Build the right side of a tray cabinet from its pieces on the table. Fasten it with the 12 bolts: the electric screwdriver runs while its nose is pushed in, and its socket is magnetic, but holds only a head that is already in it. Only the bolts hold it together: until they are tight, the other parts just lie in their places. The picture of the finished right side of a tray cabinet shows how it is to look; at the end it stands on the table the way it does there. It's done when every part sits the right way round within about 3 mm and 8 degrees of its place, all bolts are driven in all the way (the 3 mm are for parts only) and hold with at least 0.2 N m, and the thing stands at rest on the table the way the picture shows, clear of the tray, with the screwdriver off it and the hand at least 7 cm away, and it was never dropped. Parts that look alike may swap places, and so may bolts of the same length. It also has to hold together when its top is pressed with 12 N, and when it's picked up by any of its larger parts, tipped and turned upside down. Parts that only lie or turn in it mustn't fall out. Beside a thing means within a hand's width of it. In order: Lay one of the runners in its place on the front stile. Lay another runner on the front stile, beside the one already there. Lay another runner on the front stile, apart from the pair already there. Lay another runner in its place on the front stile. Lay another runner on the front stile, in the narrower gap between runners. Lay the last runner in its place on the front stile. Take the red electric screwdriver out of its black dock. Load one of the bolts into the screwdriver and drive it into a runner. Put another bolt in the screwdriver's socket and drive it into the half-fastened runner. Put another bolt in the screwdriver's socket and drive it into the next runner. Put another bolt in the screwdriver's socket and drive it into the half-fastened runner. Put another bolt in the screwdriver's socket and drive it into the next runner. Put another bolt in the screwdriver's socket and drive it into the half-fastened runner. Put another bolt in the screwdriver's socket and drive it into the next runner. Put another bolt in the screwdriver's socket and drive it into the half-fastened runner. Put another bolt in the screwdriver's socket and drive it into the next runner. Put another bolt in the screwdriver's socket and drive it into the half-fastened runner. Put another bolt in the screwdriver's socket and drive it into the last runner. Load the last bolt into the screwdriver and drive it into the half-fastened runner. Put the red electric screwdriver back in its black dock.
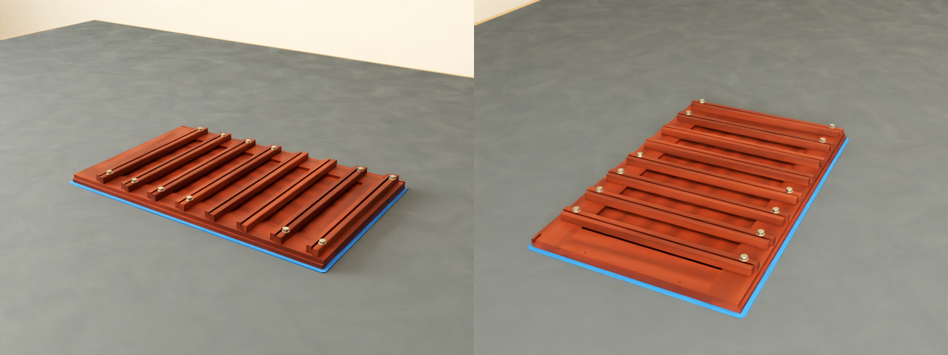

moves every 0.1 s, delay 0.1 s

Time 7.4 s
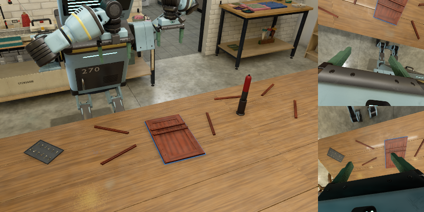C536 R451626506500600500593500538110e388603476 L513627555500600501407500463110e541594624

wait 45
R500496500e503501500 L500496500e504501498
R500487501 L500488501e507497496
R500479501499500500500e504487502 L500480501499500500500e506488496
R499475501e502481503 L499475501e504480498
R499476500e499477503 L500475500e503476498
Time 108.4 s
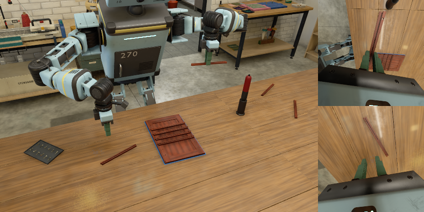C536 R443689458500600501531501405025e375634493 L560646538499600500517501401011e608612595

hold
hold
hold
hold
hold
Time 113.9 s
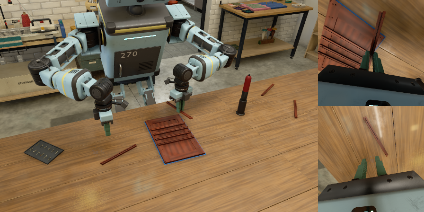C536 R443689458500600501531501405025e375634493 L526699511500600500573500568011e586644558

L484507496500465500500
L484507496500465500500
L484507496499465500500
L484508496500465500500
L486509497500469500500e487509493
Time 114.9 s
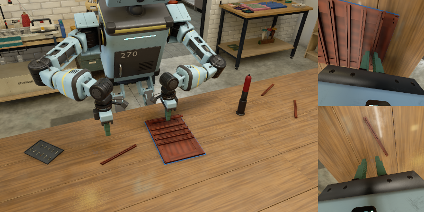C536 R443689458500600501531501405025e375634493 L511709507501600500470500596011e573657552

L500505500
hold
hold
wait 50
L500501501
L500503501
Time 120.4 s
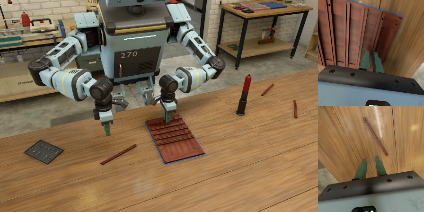C536 R443689458500600501531501405025e375634493 L510711507501600500469500595011e572658553

L500505501499500499500
L501507501
L500508501500500500500
L500507500
L500505500
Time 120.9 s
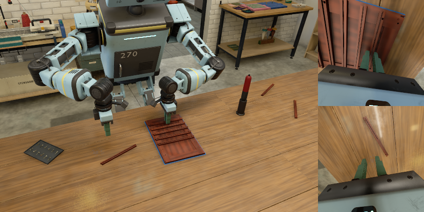C536 R443689458500600501531501405025e375634493 L511714508501600500469501595011e572659554

hold
hold
hold
L500504500
hold
L500503500
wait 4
Le493519508
hold
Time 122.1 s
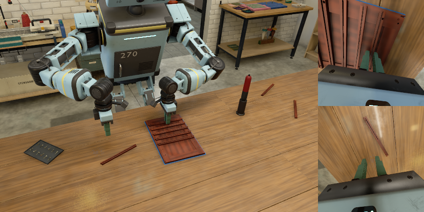C536 R443689458500600501531501405025e375634493 L511714508501600500469501595011e572659553

hold
hold
hold
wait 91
R502502499500499500507 L500503500500500500515
R504506499500496500500 L500503500500500500514
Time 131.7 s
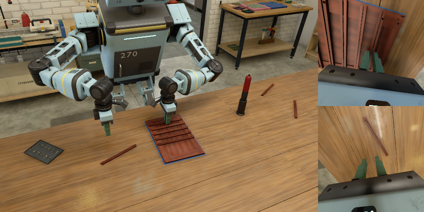C536 R444689458500600501531501405025e375634493 L510714508501600500469501595014e571664555

R509513498500492500500 L500501501
R515520496500487500500 L500497501
R519524494500484500500 L500492501
R521524493500483500500 L502487500
R518521494500485500500 L506484502
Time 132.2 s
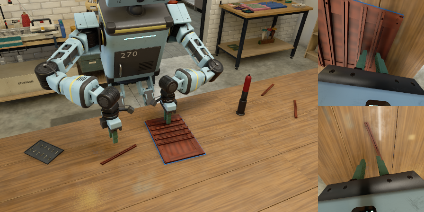C536 R451699455500600501551501414032e381637491 L511712508501600500469501595025e571663555

R513516496499489500500 L513482506
R507509497499494500500 L522482510
R503504499 L531483513
R501501500500499500500 L537485515
L542486517
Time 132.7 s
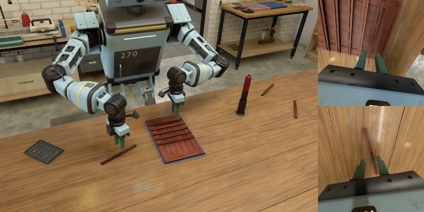C536 R456705454499600500563501422032e389641490 L522703512501600499469501595025e579659560

L545486518
L546486518
L545486518
L544486518e525480536
L542486517
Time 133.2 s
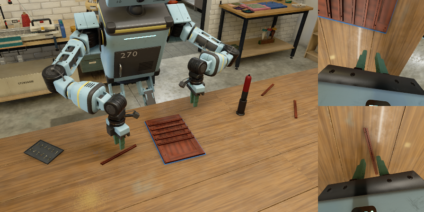C536 R456705454499600500563501423032e389641490 L547695522501600499469501595025e596652577

L536488514
L528492511
L520494507
L512496504
L505499502500500501500
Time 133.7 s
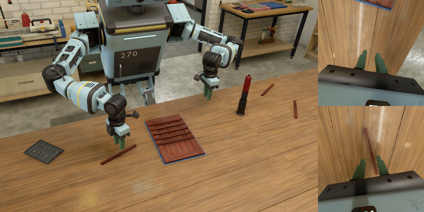C536 R456705454499600501563501423032e389641490 L564689528501600500469501595025e604644592

L500500500
hold
hold
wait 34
R500502500
R500507500
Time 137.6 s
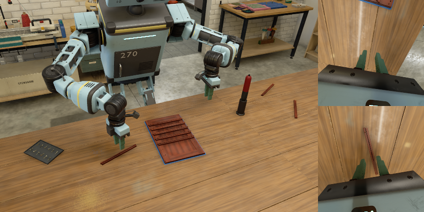C536 R456705454499600501563501423032e389641490 L564689528500600500469500595025e605643593

R501513500
R501518499
R501519499
R500518499500499499500
R500515499
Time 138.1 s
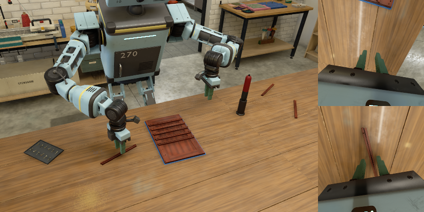C536 R456712453499600501563501423032e390644491 L564689528500600500469500595025e605643593

R500509500
R500504501
R500502500
hold
hold
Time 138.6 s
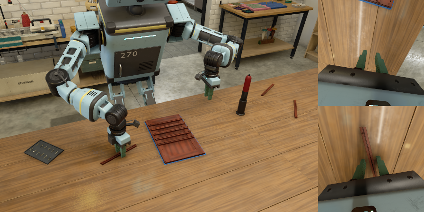C536 R456717453500600501564500423032e391646491 L564689528500600500469500595025e605643593

R500500500500500500468
hold
hold
hold
hold
hold
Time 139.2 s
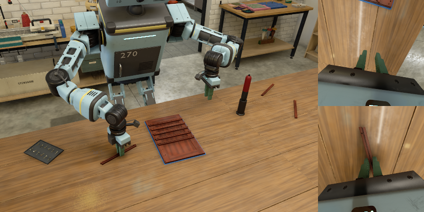C536 R456717453500600501564500423011e391646491 L564689528500600500469500595025e605643593

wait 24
R500498500 L500496500
R500494500 L500489500
R500488500 L500480499
R501483501500501500500 L500471499
R507481504500504500500 L500462500
R514482507500507500500 L500455501e503474492
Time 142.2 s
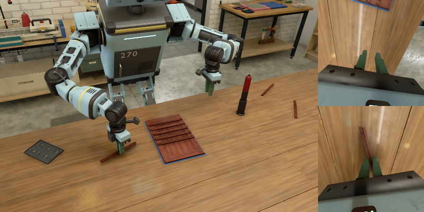C536 R456712453500600500564500423011e390644491 L564681528500600499469501595025e605641592

R525486512501511500500 L500452500e504463492
R534491516500515500500 L500451500e503459494
R536496518500517500500 L500456501e501463496
R534498517500516500500 L501463501e500468498
R527500514500513500500e520502499 L500473500501500500500e499477498
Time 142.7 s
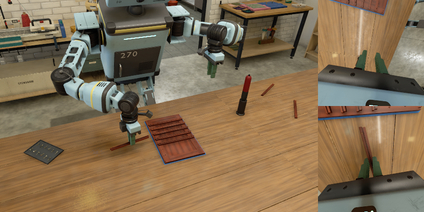C536 R471705460501600501544500410011e399643489 L564655528500600499469501595025e606622589

R518500509500509499500 L500482500
R510500504500504499500 L500491500
R502502502500501500500 L500498500
R500500500
hold
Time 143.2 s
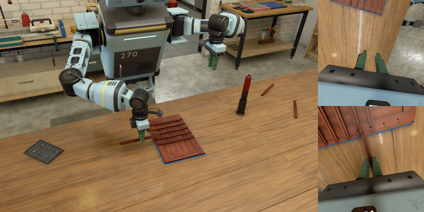C536 R480705464501600500531500405011e406644488 L564646528500600500469500595025e606616588

hold
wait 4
B502503500
B506509500
B510516500
B513521500
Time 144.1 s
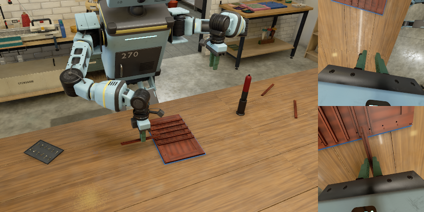C536 R482705464502600500531500405011e408644488 L566646528501600500469500595025e608616587

B516526500
B518530500
B520532500
B521533500
B522534500
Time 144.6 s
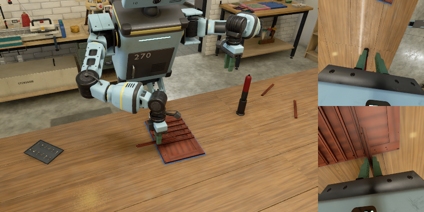C536 R501705460501600500531500405011e425644484 L585646524500600500469500595025e625616584

B521534500
B519531500
B517528500
B515524501
B512518501
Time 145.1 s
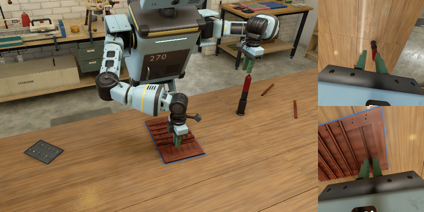C536 R521705456501600500531500405011e445644480 L605646519500600500469500595025e646616579

B508512500
B504507499
hold
hold
hold
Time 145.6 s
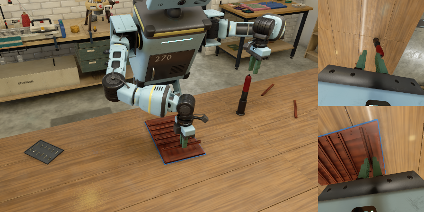C536 R526705455501600500531500405011e452644478 L611646518500600500469500595025e653616578

hold
hold
hold
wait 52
R500501500
R501503500
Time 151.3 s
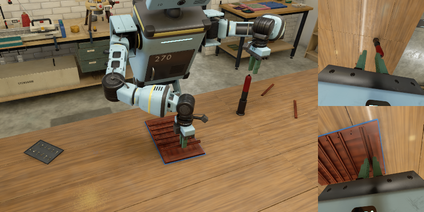C536 R526705454501600500531500405011e452644478 L611646518500600500469500595025e653616578

R501505500
R502508501
R503510501
R503511501500499500500
R502509501
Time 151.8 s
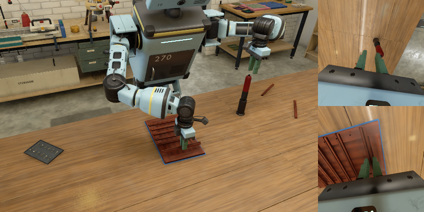C536 R527709455501600500531500405011e453646479 L611646518500600500469500595025e653616578

R501507501500500501500
R501505500
R501503500
hold
hold
